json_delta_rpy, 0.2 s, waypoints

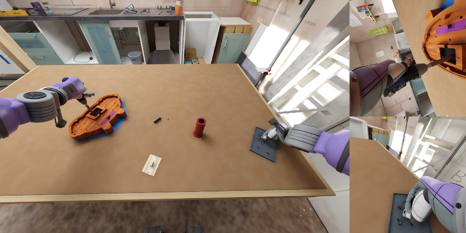R 476 -428 760, 23 17 -96, 59 -81 0, 0, tips 18 38 106, 19 51 108, 7 44 67, -10 41 60. L 609 451 935, 60 72 -34, -77 64 1, 0, tips 65 -96 79, 22 -41 83, 5 -37 76, -11 -30 62. Base. Head 0 50. Camera 179 0 1254, 64 0 -77, 0 -100 0

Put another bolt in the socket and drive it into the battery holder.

{"right": {"position": {"x": -0.1, "y": -0.1, "z": 0.0}, "thumb": {"thumb_x": -0.2, "thumb_y": 2.7, "thumb_z": -1.4}, "index": {"index_x": 0.5, "index_y": -3.0, "index_z": -1.7}, "middle": {"middle_x": -0.1, "middle_y": -0.1, "middle_z": 0.5}, "ring": {"ring_x": 0.0, "ring_y": -0.2, "ring_z": 0.3}}, "left": {"position": {"x": -0.2, "y": -0.2, "z": 0.5}, "rotation": {"roll": -0.2, "pitch": 0.2, "yaw": 0.0}, "thumb": {"thumb_x": -0.4, "thumb_y": 0.1, "thumb_z": 1.4}, "index": {"index_x": 0.4, "index_y": 0.6, "index_z": -4.8}, "middle": {"middle_x": 0.0, "middle_y": -1.4, "middle_z": -4.5}, "ring": {"ring_x": -0.2, "ring_y": -3.1, "ring_z": -4.7}}}
